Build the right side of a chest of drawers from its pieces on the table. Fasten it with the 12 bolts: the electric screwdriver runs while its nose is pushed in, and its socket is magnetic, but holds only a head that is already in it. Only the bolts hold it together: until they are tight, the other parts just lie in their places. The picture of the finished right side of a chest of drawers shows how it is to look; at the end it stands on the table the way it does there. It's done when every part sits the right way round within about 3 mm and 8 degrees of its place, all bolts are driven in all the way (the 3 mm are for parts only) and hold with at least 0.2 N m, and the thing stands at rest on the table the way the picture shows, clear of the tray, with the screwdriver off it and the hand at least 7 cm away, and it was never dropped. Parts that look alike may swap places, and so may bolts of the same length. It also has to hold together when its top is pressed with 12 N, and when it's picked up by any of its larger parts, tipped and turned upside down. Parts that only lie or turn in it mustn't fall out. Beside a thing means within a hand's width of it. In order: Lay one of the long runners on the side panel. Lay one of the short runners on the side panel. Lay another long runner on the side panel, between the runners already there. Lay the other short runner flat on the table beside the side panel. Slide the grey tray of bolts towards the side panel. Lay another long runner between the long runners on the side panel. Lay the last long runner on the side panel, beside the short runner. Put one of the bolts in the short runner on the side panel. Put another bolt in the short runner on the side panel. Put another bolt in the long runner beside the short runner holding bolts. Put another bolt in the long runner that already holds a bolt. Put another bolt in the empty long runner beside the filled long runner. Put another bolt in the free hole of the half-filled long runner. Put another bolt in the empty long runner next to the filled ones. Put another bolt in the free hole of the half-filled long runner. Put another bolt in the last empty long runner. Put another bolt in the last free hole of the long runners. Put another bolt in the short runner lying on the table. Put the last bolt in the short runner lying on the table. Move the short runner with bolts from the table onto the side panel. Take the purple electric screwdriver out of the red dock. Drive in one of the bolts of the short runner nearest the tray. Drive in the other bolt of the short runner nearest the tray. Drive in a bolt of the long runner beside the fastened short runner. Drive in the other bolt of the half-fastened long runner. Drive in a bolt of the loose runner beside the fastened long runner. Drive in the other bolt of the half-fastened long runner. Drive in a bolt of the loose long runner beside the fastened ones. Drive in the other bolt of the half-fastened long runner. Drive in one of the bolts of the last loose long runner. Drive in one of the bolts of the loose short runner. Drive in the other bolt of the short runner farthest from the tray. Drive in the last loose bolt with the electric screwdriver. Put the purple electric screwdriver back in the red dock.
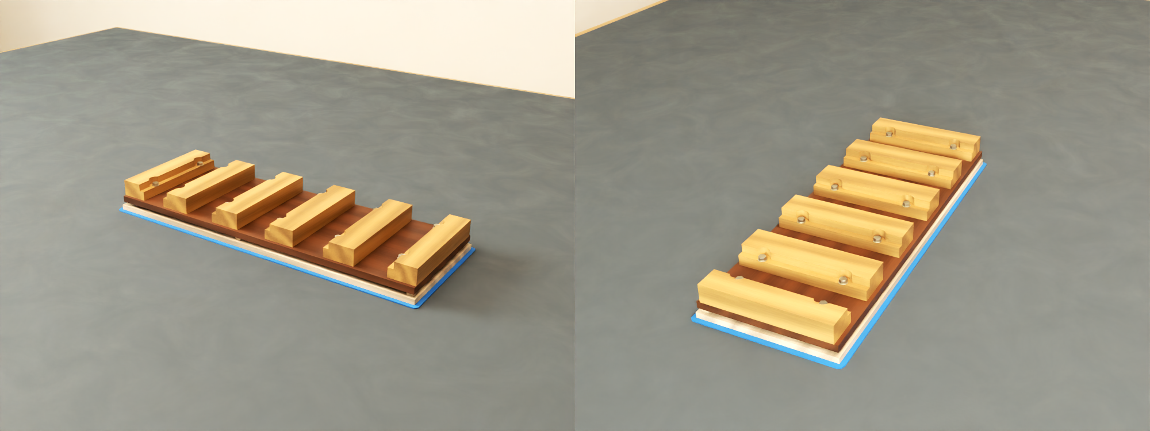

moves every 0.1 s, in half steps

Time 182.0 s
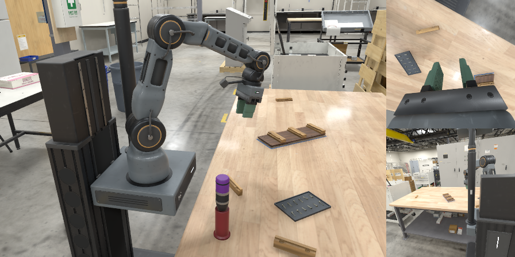C522 R545595513480598493465500593037e481518488

R497514489503514505500
R493528475503526509500
R490538464506536514500
R488548457509548519500
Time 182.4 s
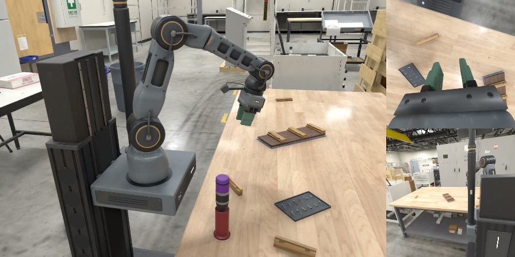C522 R544602508471596501485494599037e483518487

R487554452510556522500
R486556450510560522500
R485556447510560522500
R483558447509560524500
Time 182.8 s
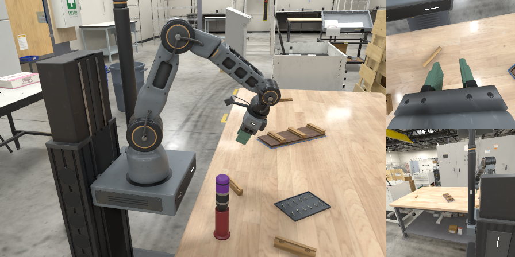C522 R541613497461589523529488595037e490520482

R485558447509558524500
R487556448510558522500
R489556446508560521500
R491556447508560523500
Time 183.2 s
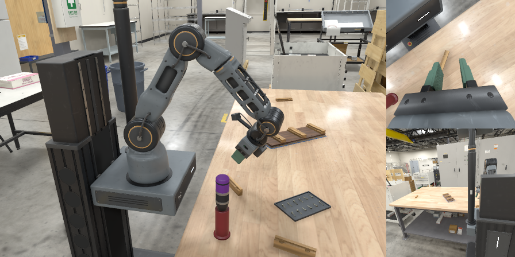C522 R538625486462580546568490573037e498524474

R492556450510558522500
R493552454509552519500
R492544458507546517500
R495532469505534512500
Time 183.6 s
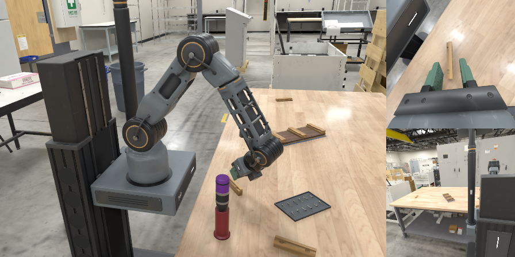C522 R537636477472572564590498543037e505530464

R496522478503522509500
R499512489501510504500
R499504496
hold
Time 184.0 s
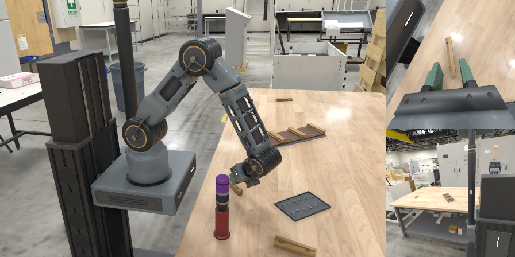C522 R536638475474571566593500537037e506532460

hold
hold
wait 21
R499504502
R497508503
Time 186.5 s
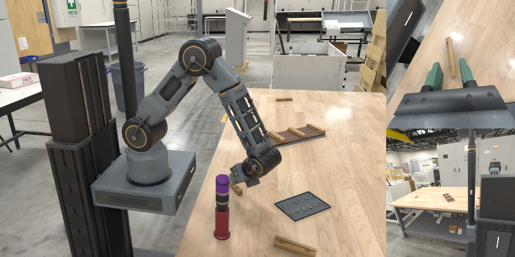C522 R536638475474571566593500537037e506532460

R496516507
R495524509
R495530511
R495532511
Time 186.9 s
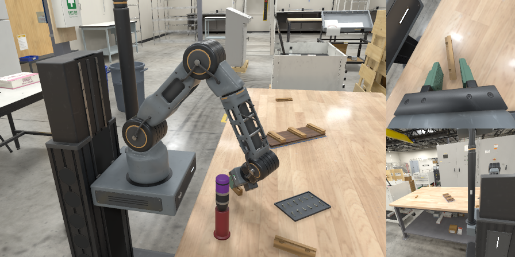C522 R536642477474571566593500537037e509534460

R495528509
R496520505
R499514502
R500508500
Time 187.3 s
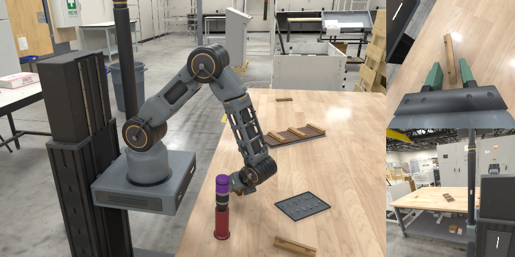C522 R535647478474571566593500537037e511537460

R500504500
R500500500500502500463
hold
R500500500500500500500
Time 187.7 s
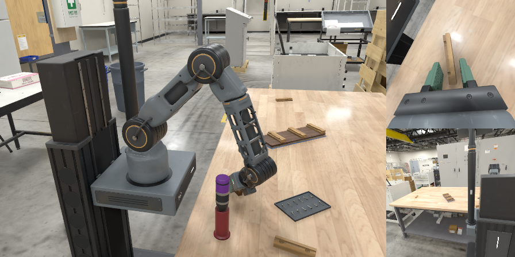C522 R535648478474571566593500536037e512537459

hold
hold
hold
hold
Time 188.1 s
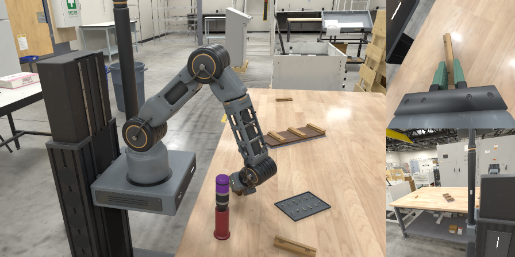C522 R535648478474571566593500536015e512537459

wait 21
R502494501
R502488501
R499484502
R499482504
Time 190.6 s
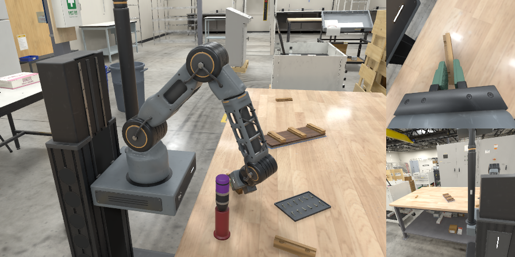C522 R535646478474571566593500536015e510536460

R501468511
R504452520
R505438533498498499500
R506432542494494500500
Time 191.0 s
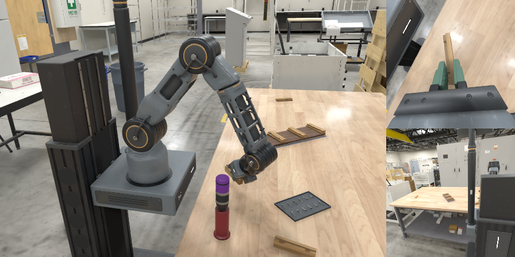C522 R536637482474571565593500537015e505530465

R508440542485486500500
R507456538475478499500
R506474533466470496500
R505488531456462493500
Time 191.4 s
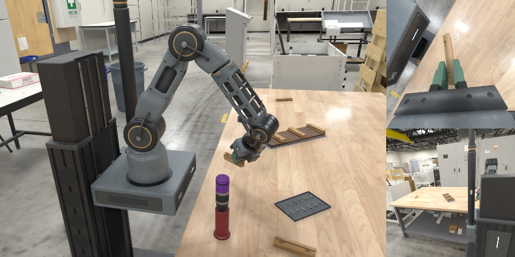C522 R537627489468579552588505547015e497524474

R506496529452460487500
R508498528451460483500
R511498531452460479500
R515498534454460473500
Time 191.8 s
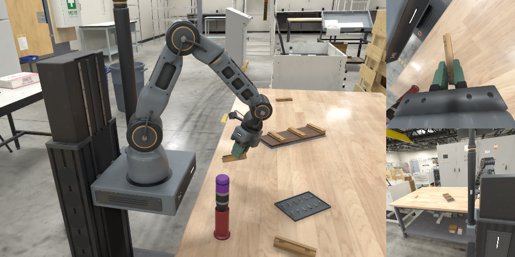C522 R538627496468595506571519568015e493522484

R516496536457460468500
R516496536461460465500
R519496541466460460500
R519494546471458458500
